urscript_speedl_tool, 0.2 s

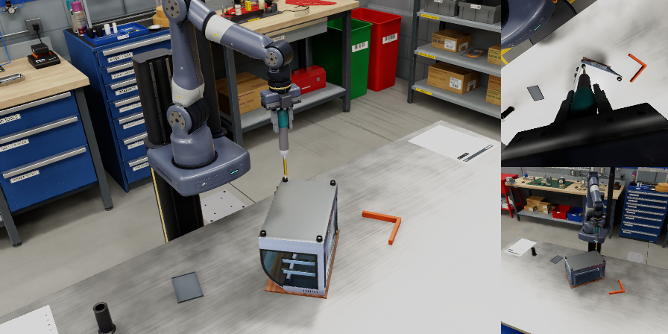R 38 692 1436, 0 100 0, 93 0 36, 35. Base. Camera 1088, -4 50 87, 100 9 0

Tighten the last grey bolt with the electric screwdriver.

speedl(in_tool([0.004, 0.003, 0.004, 0.00, 0.00, 0.00]), a=5)
rq_move(254)
set_base([0.000, 0.000, 0.00])
